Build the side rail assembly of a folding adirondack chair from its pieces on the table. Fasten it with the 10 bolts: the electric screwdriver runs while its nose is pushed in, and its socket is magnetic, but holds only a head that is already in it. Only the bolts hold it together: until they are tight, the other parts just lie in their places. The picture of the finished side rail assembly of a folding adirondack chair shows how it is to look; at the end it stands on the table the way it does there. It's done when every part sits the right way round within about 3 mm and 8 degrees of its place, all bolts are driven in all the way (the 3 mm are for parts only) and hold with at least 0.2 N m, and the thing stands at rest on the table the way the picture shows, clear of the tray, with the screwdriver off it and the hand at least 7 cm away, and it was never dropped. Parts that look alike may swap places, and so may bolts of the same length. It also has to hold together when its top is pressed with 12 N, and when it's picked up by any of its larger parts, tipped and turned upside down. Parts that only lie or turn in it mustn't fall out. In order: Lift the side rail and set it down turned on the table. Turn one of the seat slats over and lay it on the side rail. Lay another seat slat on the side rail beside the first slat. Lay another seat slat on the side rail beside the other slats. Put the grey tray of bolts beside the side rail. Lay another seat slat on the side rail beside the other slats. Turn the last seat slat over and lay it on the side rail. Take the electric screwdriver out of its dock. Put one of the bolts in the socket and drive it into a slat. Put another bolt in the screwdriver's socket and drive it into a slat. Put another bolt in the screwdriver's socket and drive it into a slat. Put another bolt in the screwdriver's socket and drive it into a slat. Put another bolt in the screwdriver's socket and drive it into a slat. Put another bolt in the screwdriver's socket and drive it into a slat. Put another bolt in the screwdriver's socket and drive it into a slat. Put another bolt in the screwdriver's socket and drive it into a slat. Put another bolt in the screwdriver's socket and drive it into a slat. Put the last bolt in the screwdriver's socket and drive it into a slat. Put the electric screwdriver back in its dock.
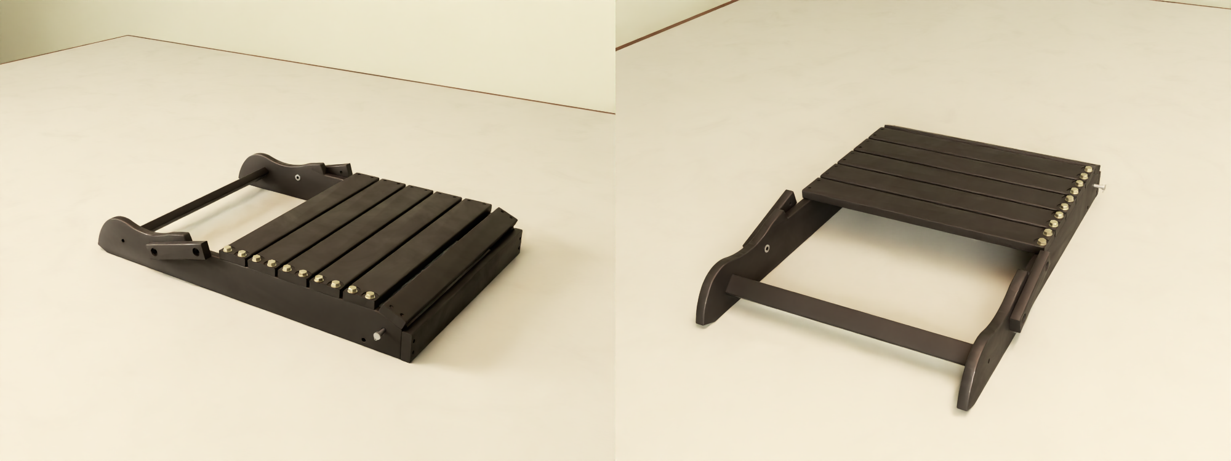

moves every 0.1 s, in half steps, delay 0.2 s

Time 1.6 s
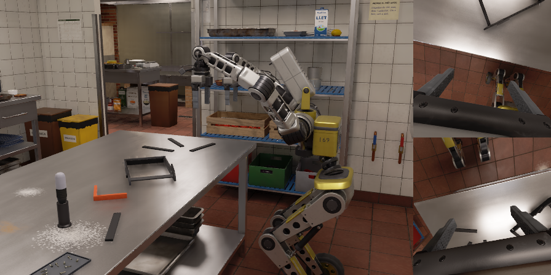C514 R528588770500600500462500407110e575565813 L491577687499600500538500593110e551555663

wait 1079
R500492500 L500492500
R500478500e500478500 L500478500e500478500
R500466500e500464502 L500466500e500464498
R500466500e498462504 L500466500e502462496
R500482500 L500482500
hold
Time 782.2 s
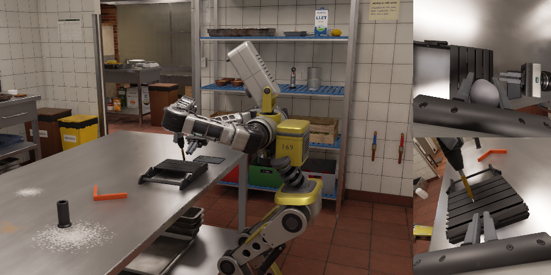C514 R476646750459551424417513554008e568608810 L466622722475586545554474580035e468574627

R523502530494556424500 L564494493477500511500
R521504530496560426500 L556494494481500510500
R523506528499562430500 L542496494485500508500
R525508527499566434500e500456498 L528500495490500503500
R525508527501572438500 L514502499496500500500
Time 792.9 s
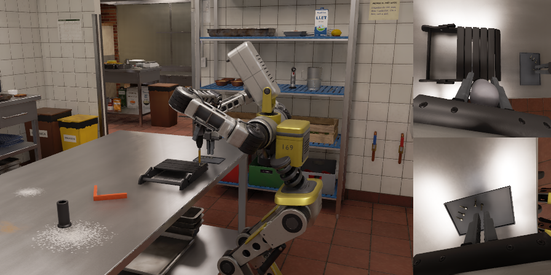C514 R501657778499600498591500459008e565580807 L485621719464590523555500583035e474563642

hold
R500502500 L502500500
R500506500 L502502500
R500510500500498500500 L500504500
R500516500500496500500 L500506500
R500522500500496500500e494518503 L502506498
R500524500 L502504498
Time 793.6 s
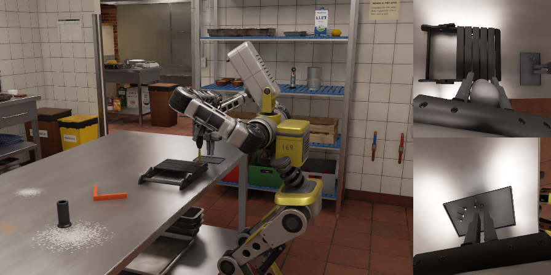C514 R501659778499600498592500460008e564581807 L485622719464590523555500583035e473563642

R500520500500498500500e496520504 L500502500
R500514500 L500502500
R500510500
R500506500 L500500500
R500504500 L500500500
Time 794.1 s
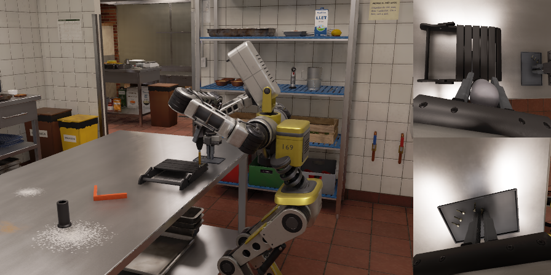C514 R501664778499600498592500461008e563585808 L485623719464591523555500583035e473564642

hold
R500504500500500500492
hold
hold
hold
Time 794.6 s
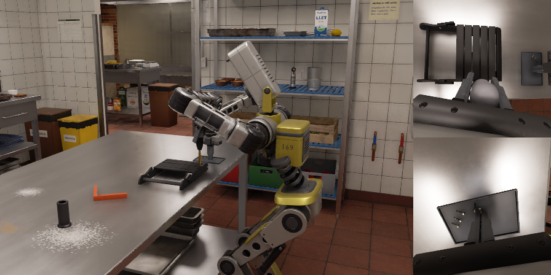C514 R501664778499600499592500461002e563585808 L485624719464590523555500583035e473564642

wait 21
R500502500 L502500500
R498494500
R498482498498496500500 L502500502
R495470494496486504500 L502500502
R491464489495472509500 L502502500
R482468482489452513500 L502502500
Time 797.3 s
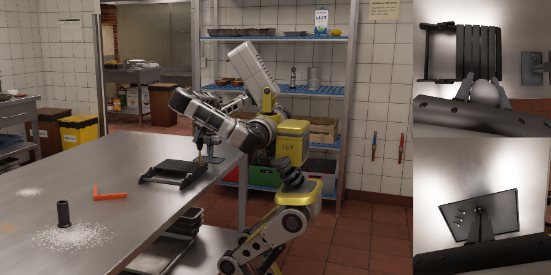C514 R501661778499600498593500463002e564584808 L485624719464590523555500583035e473564643

R475474476484434518500 L500502500
R473480471482420524500 L500502500
R472482467483414528500 L502502500
R472484467485414532500
R472484467486416538500e507518505 L500500500
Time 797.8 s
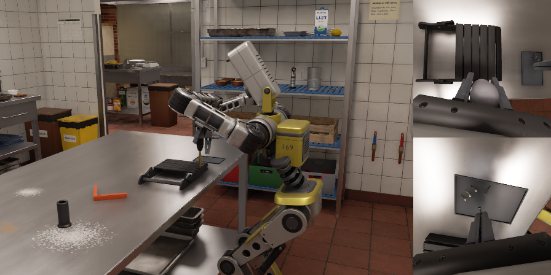C514 R495654772488598482597515517002e567587809 L486625719464590523555500583035e473564643

R472484467489416543500 L500502500
R470484467491418547500
R471486469491420549500
R468486467494422553500 L500502500
R470486465496424559500
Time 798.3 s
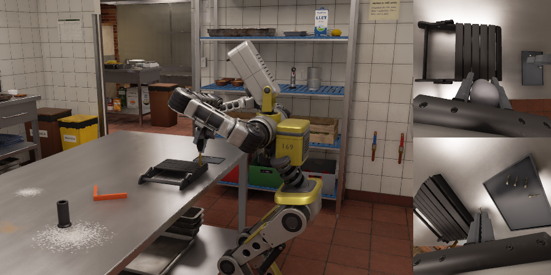C514 R487650763476588458548548573002e568593810 L486625719464590523555500583035e473564643

R472488463499428562500
R474492465499432566500
R474494463501436570500
R474496463504442574500
R472496463506446576500e494540497
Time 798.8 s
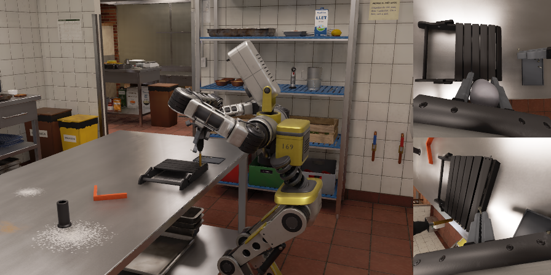C514 R480647754467570437464552577002e566603810 L486625719464590523555500583035e473564643

R471496459506450574500
R469496451505458564500
R463498440503470548500
R459504432501480530500
R457508432501490514500
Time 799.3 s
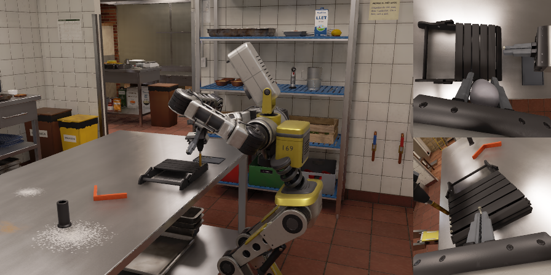C514 R472646742460550423414509551002e560614807 L486625719464590523555500583035e473565643

R461512438
R473518451
R484522465
R492518481
R497510490
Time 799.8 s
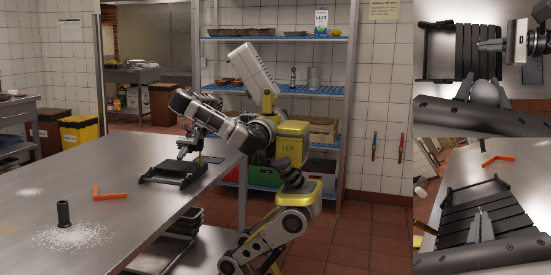C514 R462649727461547421411500545002e548618801 L486625719464590523555500583035e473565643

R500504496
hold
hold
hold
hold
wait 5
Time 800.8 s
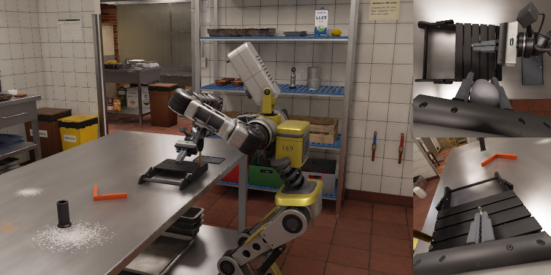C514 R462651725460547421411500545002e547619801 L486625719464590523555500583035e473565643

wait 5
L500500500
L502500500
L502500502
L500500504
L498500502
L496500500
L496500498
L498500496
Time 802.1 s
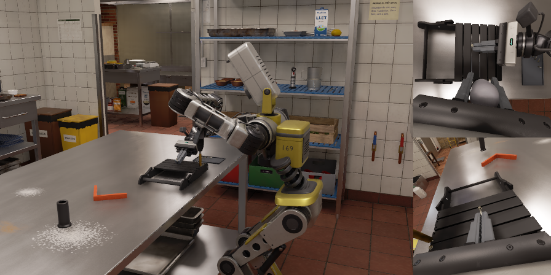C514 R462651725460547421411500545002e547619801 L486625720465591523555500583035e473565643

L502500496
L504500496
L504500500
L504500502
L502500504
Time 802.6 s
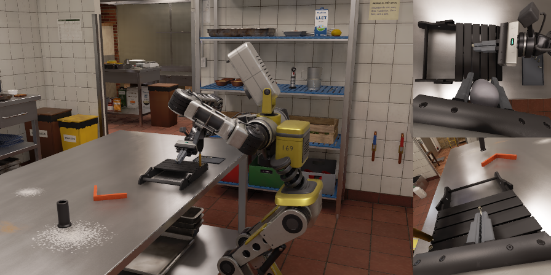C514 R462651725460547421411500545002e547619801 L486625719464590524555500583035e473565642

L500500504
L496500502
L496500500
L498500498
L500500498
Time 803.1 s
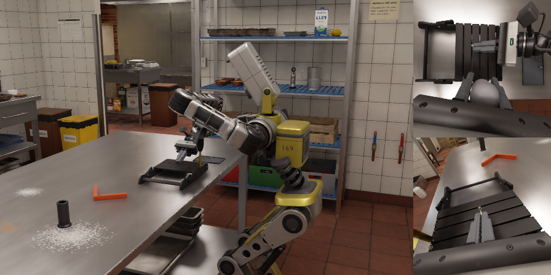C514 R462651725460547421411500545002e547619801 L486625719465591523555501583035e473565643

L502500498
hold
hold
L500500500
hold
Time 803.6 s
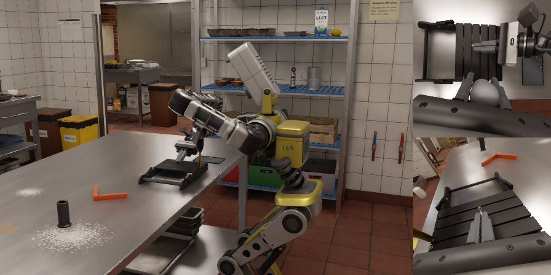C514 R462651725460547421411500545002e547619801 L486625719464590524555500583035e473565642

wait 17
L500506500
L500508500
L500510500
L500510500
hold
hold
hold
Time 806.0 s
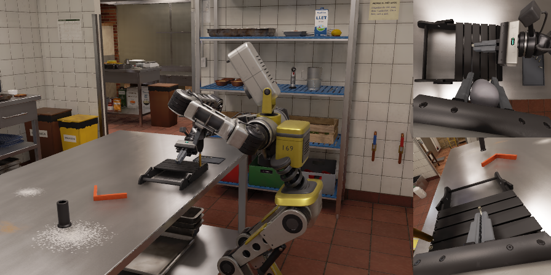C514 R462651725460547421411500545002e547619801 L486626719464590524555500583035e473566643

hold
L500508500e490512505
L500510500
hold
hold
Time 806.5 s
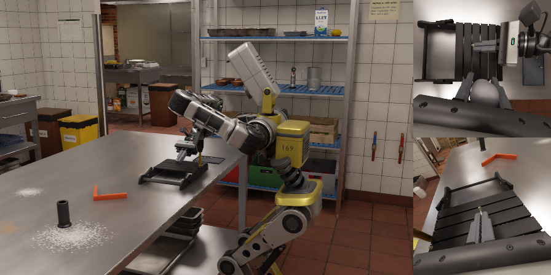C514 R462651725460547421411500545002e547618801 L486626719464590523555500583035e472567643

R500502500 L500510500
R500504500
R500506502
R498508502 L500510500
R500506502
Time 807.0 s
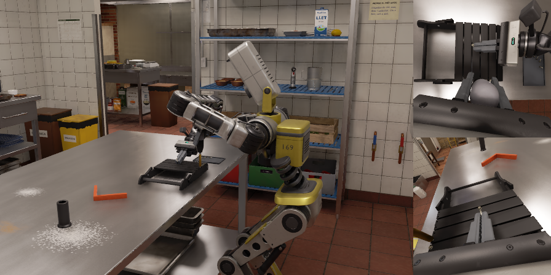C514 R462651725460547421411500545002e547619801 L486627719464590523555500583035e471567643

R500504500 L500510500
R500504500 L500512500
R500506500
hold
hold
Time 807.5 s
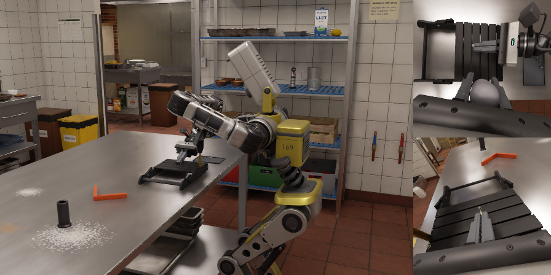C514 R462652725460547421411500545002e548619800 L486627719464590523555500583035e471567643

hold
hold
hold
hold
hold
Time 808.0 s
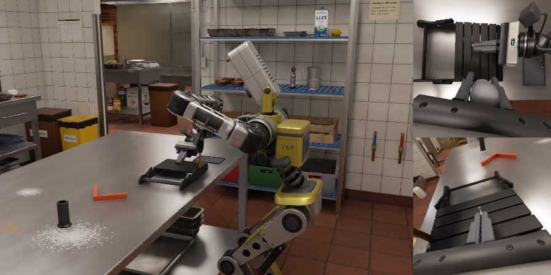C514 R462652725460546421411500545002e548619800 L486627719464590524555500583035e471567643

hold
L500512500
hold
hold
hold
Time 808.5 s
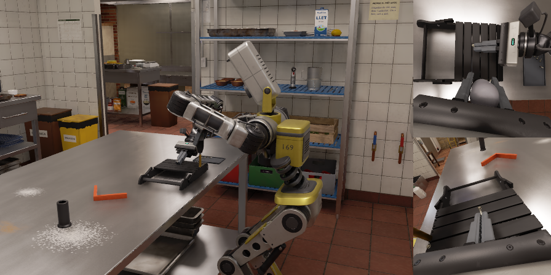C514 R462652725460546421411500545002e548619800 L486627719464590524555500583035e471567643

hold
hold
hold
hold
hold
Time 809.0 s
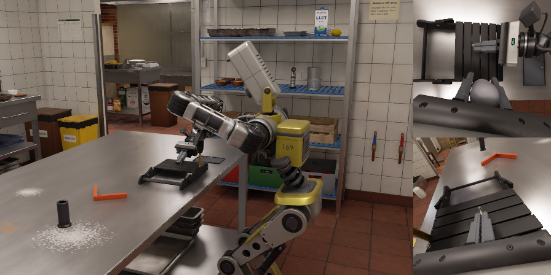C514 R462652725460546421411500545002e548619800 L486627719464590524555500583035e471567643

hold
L498512500
hold
hold
hold
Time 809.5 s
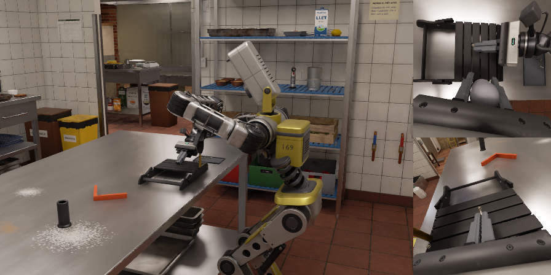C514 R462652725460546421411500545002e548619800 L486627719464590524555500583035e471567643

hold
L500510500
hold
hold
hold
